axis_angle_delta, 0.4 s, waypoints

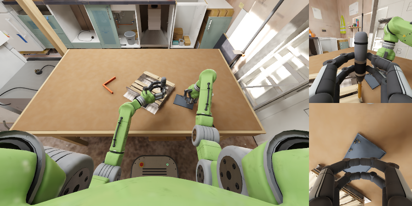R 542 -247 806, 10 15 -98, -97 -22 -13, 0, tips 18 -6 129, 18 5 129, -18 7 130, -18 -7 130. L 535 -49 955, 65 -76 0, -76 -65 0, 22, tips 18 20 145, 18 -19 145, -18 -19 146, -18 20 146. Base. Head 0 58. Camera 102 0 1460, 53 0 -85, 0 -100 0

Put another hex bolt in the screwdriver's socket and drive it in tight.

right position: 0.5 1.3 3.6; rotation: 0.86 -0.29 -0.41 28.8; thumb: 0.0 0.6 -0.4; index: 0.0 -1.0 -0.6; middle: 0.0 -1.1 -0.7; ring: 0.0 1.1 -0.7
left position: 0.2 -1.9 2.1; rotation: 0.51 0.76 0.41 0.1; gripper: 0.7; thumb: 0.0 -2.9 -1.5; index: 0.1 4.3 -2.7; middle: 0.1 4.3 -2.7; ring: 0.1 -4.3 -2.6
base: -0.1 0.0 0.1
head: 0.4 0.1
